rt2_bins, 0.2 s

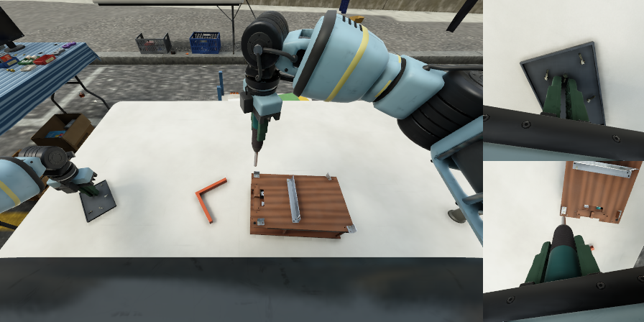R 504 -45 297, 0 -2 -100, -95 -31 0, 32. L 470 568 18, -1 0 -100, 19 -98 0, 9. Base. Camera 156 0 609, 62 0 -78, 0 -100 0

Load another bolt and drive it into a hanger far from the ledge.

0 128 128 128 128 128 128 255 128 128 127 128 128 128 233 128 128 128
